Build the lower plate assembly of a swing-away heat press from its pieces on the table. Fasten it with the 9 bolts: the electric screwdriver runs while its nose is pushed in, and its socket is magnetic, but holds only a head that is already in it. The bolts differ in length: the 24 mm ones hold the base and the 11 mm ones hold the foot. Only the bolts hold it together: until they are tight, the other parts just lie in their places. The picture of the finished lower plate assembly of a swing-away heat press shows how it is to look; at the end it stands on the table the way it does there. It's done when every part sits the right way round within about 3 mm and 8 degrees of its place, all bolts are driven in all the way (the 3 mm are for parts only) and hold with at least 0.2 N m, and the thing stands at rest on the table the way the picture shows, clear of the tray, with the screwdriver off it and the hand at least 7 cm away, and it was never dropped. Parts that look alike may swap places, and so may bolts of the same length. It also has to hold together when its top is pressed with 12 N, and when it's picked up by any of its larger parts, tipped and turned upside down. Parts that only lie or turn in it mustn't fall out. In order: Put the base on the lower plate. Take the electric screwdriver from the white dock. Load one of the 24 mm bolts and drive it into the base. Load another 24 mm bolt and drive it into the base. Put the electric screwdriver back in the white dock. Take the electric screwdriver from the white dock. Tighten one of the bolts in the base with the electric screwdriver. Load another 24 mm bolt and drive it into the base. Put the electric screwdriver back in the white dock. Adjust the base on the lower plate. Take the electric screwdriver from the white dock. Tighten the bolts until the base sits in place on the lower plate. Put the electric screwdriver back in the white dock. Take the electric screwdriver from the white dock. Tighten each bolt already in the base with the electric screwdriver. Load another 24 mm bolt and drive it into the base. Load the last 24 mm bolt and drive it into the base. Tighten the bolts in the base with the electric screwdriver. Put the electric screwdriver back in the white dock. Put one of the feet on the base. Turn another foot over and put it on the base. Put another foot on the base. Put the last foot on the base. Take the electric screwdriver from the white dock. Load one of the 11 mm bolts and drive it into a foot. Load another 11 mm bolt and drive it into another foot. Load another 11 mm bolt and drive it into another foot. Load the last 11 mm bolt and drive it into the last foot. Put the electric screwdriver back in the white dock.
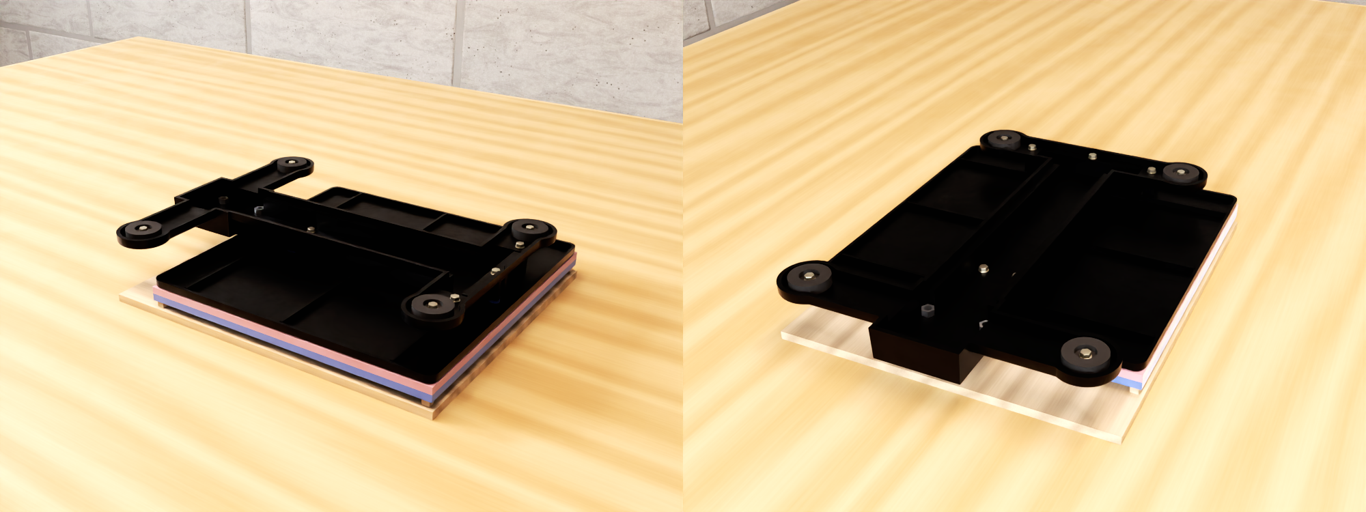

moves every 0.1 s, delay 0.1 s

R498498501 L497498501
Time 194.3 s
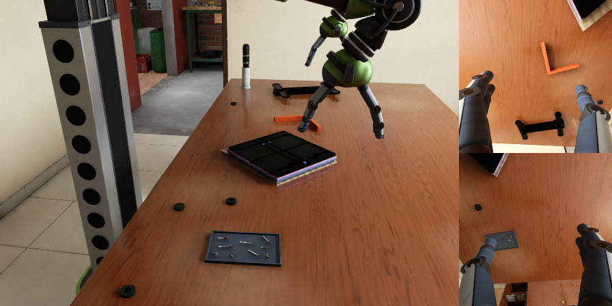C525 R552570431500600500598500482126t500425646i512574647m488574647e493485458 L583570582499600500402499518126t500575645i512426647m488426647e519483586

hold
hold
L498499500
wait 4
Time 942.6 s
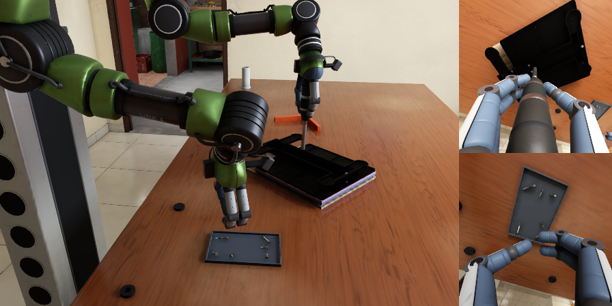C525 R496607405500600500533500406010t500486629i512513631m488513631e420526401 L548582494500600500516500401020t500519645i512483646m488481646e459524510

hold
hold
hold
hold
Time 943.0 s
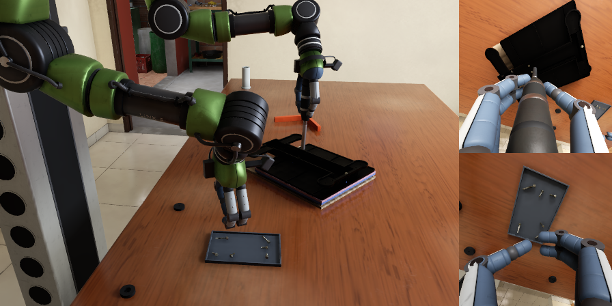C525 R496607405500600500533500406010t500486629i512513631m488513631e420526401 L548582494500600500516500401020t500519645i512483646m488481646e459524510

hold
hold
hold
hold
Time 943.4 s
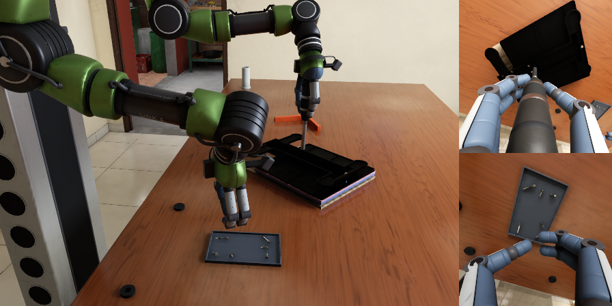C525 R496607405500600500533500406010t500486629i512513631m488513631e420526401 L548582494500600500516500401020t500519645i512483646m488481646e459524510

hold
hold
hold
hold
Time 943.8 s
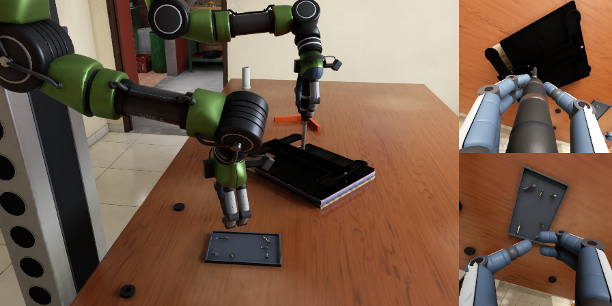C525 R496607405500600500533500406010t500486629i512513631m488513631e420526401 L548582494500600500516500401020t500519645i512483646m488481646e459524510

hold
hold
hold
hold
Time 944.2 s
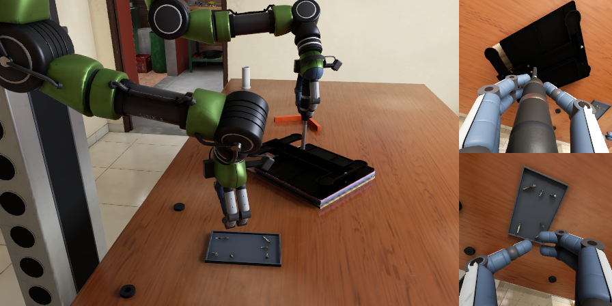C525 R496607405500600500533500406010t500486629i512513631m488513631e420526401 L548582494500600500516500401020t500519645i512483646m488481646e459524510

hold
hold
hold
hold
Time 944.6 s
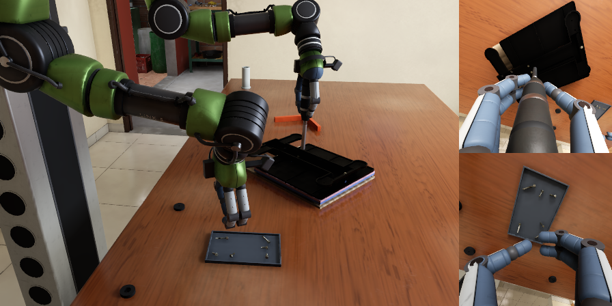C525 R496607405500600500533500406010t500486629i512513631m488513631e420526401 L548582494500600500516500401020t500519645i512483646m488481646e459524510

hold
hold
hold
hold
